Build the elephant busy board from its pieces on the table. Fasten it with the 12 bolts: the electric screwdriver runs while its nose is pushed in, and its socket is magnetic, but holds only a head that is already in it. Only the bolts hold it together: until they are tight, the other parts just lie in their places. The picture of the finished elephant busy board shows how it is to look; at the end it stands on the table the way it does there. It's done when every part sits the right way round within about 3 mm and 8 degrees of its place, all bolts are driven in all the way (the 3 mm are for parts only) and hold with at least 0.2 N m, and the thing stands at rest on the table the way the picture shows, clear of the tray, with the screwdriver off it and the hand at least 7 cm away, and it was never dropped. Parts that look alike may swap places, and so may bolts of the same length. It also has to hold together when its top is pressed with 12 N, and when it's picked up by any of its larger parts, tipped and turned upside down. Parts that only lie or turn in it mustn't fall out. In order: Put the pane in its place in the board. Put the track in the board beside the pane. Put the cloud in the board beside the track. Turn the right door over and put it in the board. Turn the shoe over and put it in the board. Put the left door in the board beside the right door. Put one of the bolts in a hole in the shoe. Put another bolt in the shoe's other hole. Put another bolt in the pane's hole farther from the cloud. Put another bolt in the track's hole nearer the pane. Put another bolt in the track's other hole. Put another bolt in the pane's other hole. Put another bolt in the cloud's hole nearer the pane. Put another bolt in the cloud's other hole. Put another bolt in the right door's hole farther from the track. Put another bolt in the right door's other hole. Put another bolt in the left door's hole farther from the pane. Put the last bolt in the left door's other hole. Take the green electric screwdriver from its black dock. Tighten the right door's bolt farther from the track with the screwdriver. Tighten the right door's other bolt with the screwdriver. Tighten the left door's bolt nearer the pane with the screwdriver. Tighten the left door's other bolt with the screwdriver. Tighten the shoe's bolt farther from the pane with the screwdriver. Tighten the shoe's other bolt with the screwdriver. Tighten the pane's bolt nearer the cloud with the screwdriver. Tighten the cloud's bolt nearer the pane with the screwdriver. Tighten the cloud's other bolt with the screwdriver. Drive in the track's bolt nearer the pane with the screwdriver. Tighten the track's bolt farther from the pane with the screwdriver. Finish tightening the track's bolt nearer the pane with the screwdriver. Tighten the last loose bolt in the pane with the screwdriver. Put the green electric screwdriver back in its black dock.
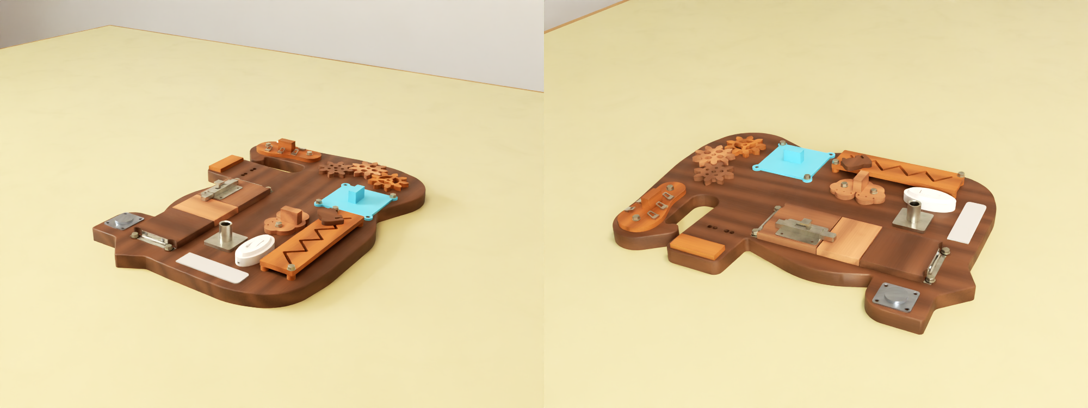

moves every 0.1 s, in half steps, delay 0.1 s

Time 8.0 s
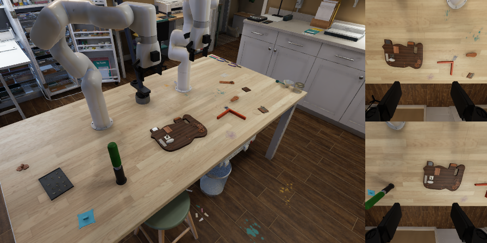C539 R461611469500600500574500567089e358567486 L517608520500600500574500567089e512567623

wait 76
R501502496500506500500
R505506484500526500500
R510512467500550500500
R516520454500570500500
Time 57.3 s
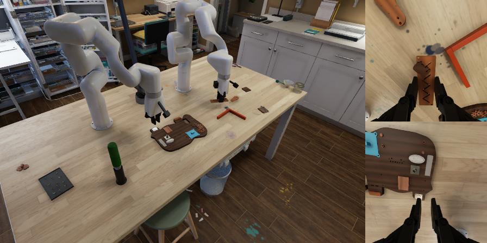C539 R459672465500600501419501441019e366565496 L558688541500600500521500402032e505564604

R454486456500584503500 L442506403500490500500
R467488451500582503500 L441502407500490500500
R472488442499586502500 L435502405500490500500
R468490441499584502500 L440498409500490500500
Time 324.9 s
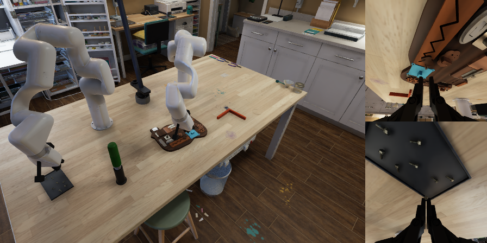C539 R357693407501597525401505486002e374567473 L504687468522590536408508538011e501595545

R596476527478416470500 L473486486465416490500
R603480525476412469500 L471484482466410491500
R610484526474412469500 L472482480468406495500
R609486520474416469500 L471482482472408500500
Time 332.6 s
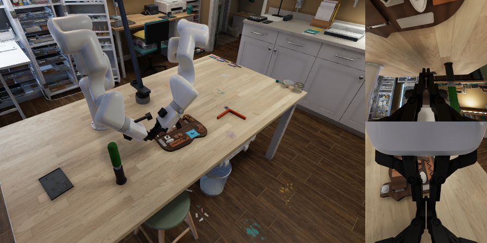C539 R460681444564571530542500409002e382564490 L463675446435570470542500409011e505583556

hold
hold
hold
hold
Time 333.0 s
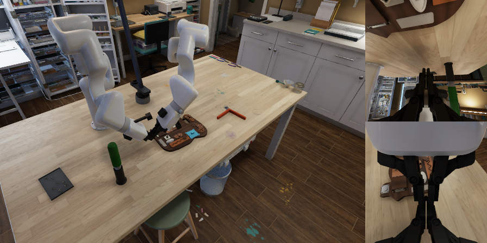C539 R460681444564571530542500409002e382564490 L463675446435570470542500409006e505583556

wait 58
R500500500500500500514
R500500500500500500503
hold
hold
hold
hold
hold
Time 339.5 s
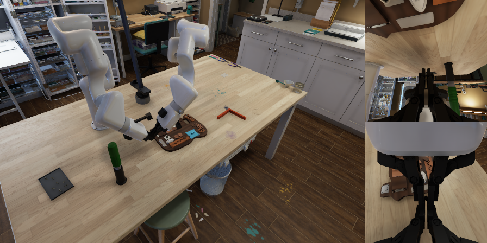C539 R460681444564571530542500409008e382564490 L463675446435570470542500409006e505583556

R485492493
R464482484499500502500 L500498500500502500500
R439480474498504506500 L515492504499508494500
R424490473497506510500 L537488509499518489500
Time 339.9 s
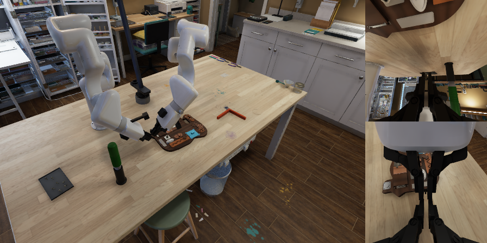C539 R451678440563573528540500409008e379564494 L465674446436572472539499408006e505583556

R410504469495512516500 L555504505497540478500
R400512465493518522500e483502540 L563534501499564466500
R401520457498526529500 L556554501503578464500
R404522444502534532500 L555550498505578471500
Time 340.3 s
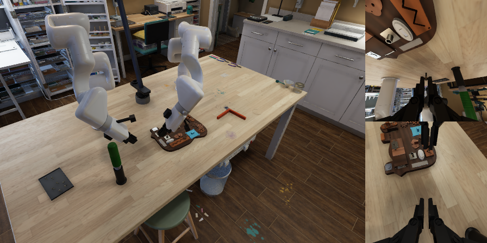C539 R434680434555581519529502404008e375564501 L475679446444583494502494400006e507590550

R408522440508542535500 L550544498506568479500
R411520442514546534500 L538542500507556488500
R403520446518556535500 L523540500505538494500
R402522453521564535500 L512538502504518498500
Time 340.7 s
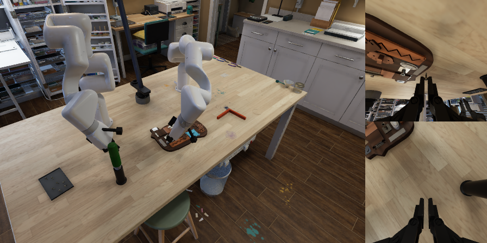C539 R412685421537592510489516402008e376564498 L484689447456588519461500408006e508607539

R400522459525572535500 L503526500
R399522463528580535500 L500516500500502500500
R400520465531586535500 L498508499
R410520469530586534500 L500506500
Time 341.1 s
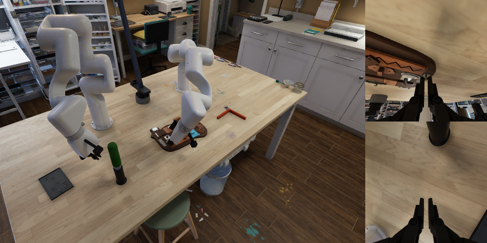C539 R391689414521597513434524429008e378564490 L484692446456588519459500409006e508609538

R416520467528584532500
R429518464525576530500
R438514456520570526500 L501500498
R444512451517564524500
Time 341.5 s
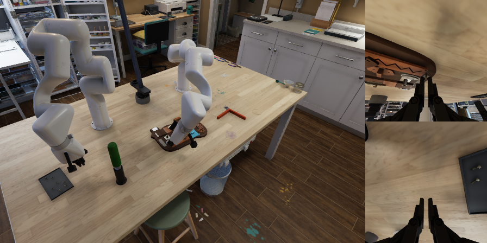C539 R377692406511597521404516478008e377566477 L484692446456588519459500409006e508609538

R451510449515558522500
R454510446515556522500
R462508452514546518500
R472506465510536513500
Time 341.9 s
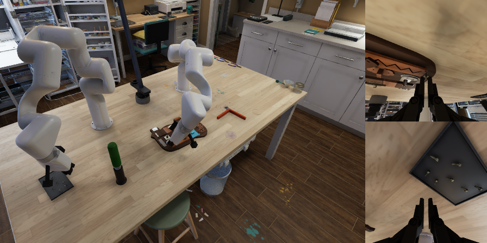C539 R368694397507596527401503512008e377571464 L484693446456588519459500409006e508610538

R485504480505520507500
R493502492502508504500
hold
hold
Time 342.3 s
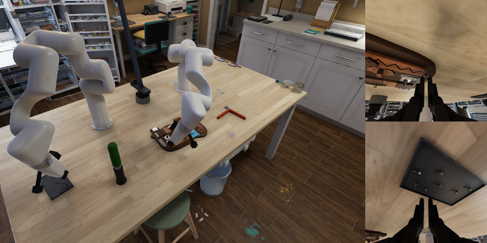C539 R366695394506596529402499521008e377572461 L484693446456588519459500409006e508610538

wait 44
L499502502
L500504503
hold
hold
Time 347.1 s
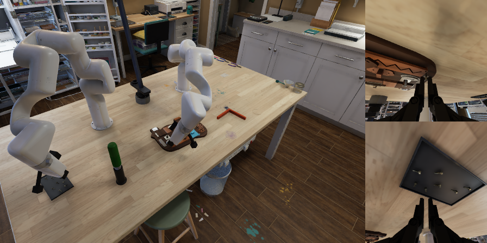C539 R366695394506596529402499521008e377572461 L484693447456588519459500409006e508609538

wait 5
L500504500
L500508500
hold
hold
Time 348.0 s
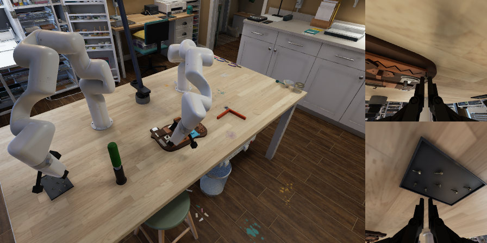C539 R366695394506596529402499521008e377572461 L484694447456588519459500409006e508610537

hold
hold
hold
hold
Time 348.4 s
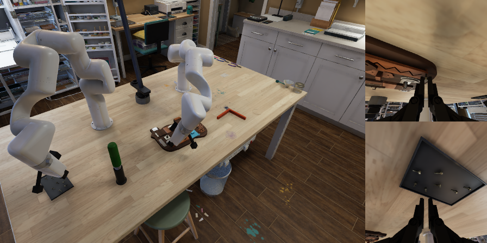C539 R366695394506596529402499521008e377572461 L484694447456588519459500409006e508610537

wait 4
L500502500
L500508500
L500512500
hold
hold
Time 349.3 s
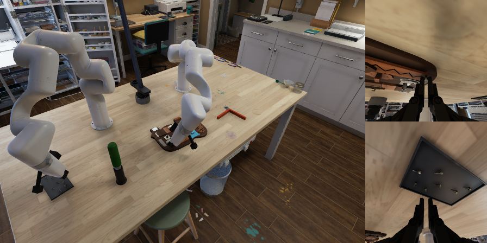C539 R366695394506596529402499521008e377572461 L484695446456588519459500409006e508610537

hold
hold
hold
hold
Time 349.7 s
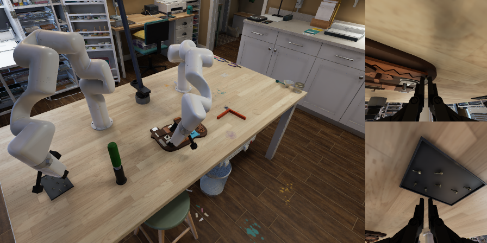C539 R366695394506596529402499521008e377572461 L484695446456588519459500409006e508610537

hold
hold
hold
hold
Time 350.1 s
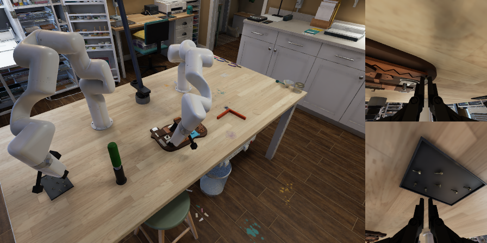C539 R366695394506596529402499521008e377572461 L484695446456588519459500409006e508610537

hold
hold
hold
hold
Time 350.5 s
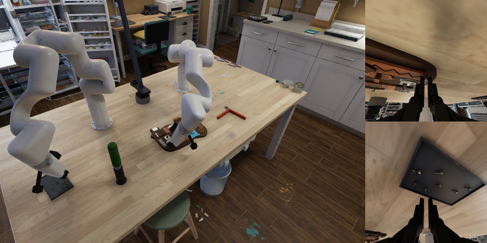C539 R366695394506596529402499521008e377572461 L484695446456588519459500409006e508610537

hold
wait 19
L500504503
hold
hold
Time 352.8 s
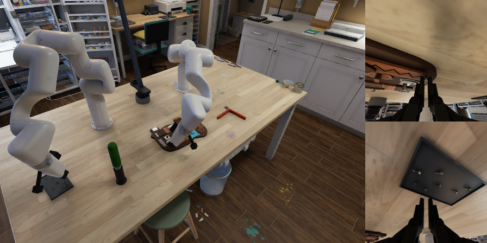C539 R366695394506596529402499521008e377572461 L484695447456588519459500409006e508610537

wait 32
L499502502
L500500500
hold
hold
hold
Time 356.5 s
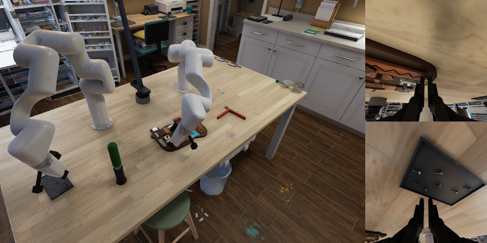C539 R366695394506596529402499521008e377572461 L484695447456588519459500409006e508610537

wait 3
L500500500500500500515
L500500500500500500505
hold
hold
R501506498
R501518498500504500500
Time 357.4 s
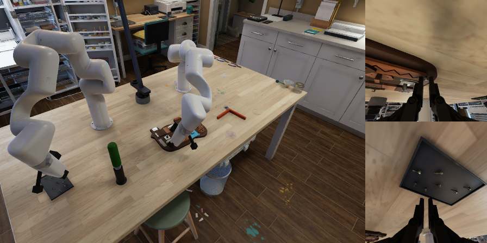C539 R366695394506596529402499521008e377572461 L484695447456588519459500409011e508610537

R501526498
R501520498
R500514497 L500496500
R500508497 L500490500
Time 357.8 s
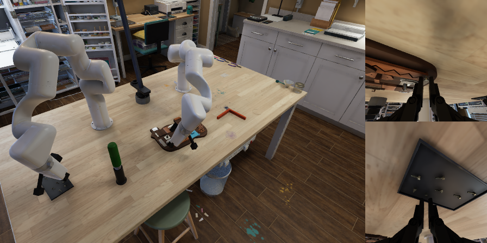C539 R367699394506596529403499523008e377574458 L484695447456588519459500409011e508610537

R500508500500502500500 L500484500
R500504500 L500484500
R499504502 L500488500
R500502500
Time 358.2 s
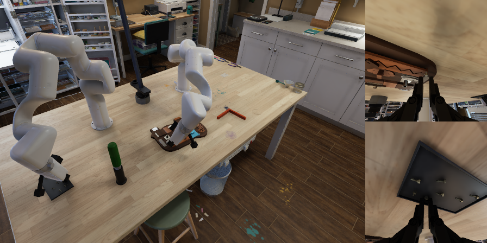C539 R367700394506596529403499523008e377574457 L484692447456588519459500409011e508609538

R500502500
hold
R500502500
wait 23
R500500503
hold
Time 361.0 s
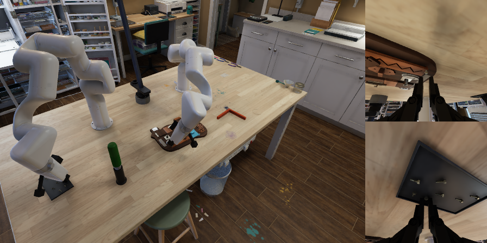C539 R367700394506596529403499523008e377574457 L484692447456588519459500409011e508609538

hold
hold
R500502500
hold
hold
hold
R502504501
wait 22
R499502502
R499500502
hold
R500500503
hold
R502502501
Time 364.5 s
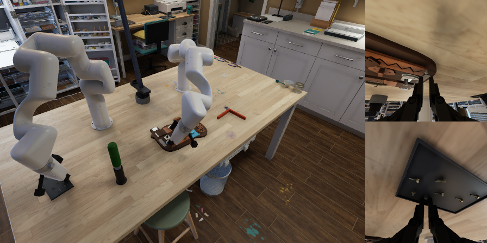C539 R367700394506596529403499523008e377574458 L484692447456588519459500409011e508609538

hold
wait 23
R500502500500500500495
hold
hold
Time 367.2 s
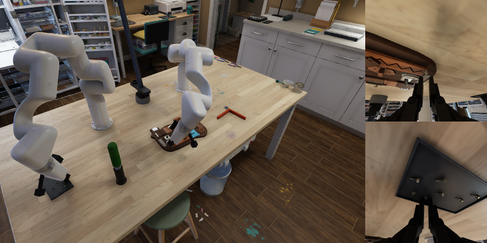C539 R367700394506596529403499523008e377574458 L484692447456588519459500409011e508609538

hold
R500502500500500500494
hold
hold
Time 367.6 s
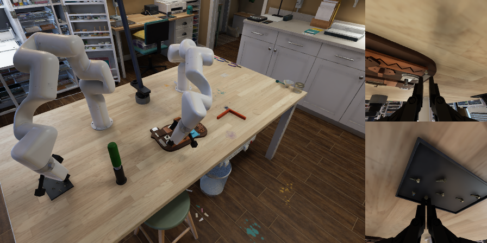C539 R367700394506596529403499523002e377574458 L484692447456588519459500409011e508609538

hold
hold
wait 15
R502498501 L498496499500498500500
R505478507498494499500 L492476501498486503500
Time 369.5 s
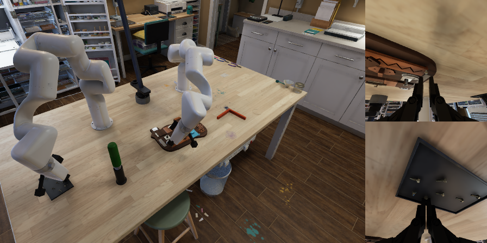C539 R367700395506595529403499523002e377574458 L484692447456588519461500408011e508609538

R512456514495484493500 L483450502495470506500
R532452533487460484500 L469426504493442512500
R553466562483436476500 L455420508494420521500
R570478573478420473500 L454426512499418527500
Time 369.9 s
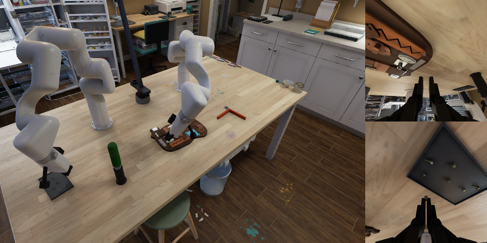C539 R375692403510597523401512489002e377568471 L477677448444582493504494400011e508591549

R575478567475416470500 L460436512501428531500
R579484555475414470500 L462458506500444528500
R581484543474412469500 L462480500501458524500
R585482531472412468500 L462504493502476514500
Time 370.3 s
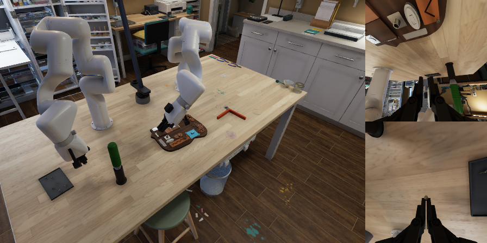C539 R389689413518597514425523438002e378564488 L470670448436572473538499407011e506580560

R589480530470414466500 L473516489501490506500
R595480532472418468500 L482514491
R600478535473424466500 L489508494499500502500
R600480541476430466500 L495504496
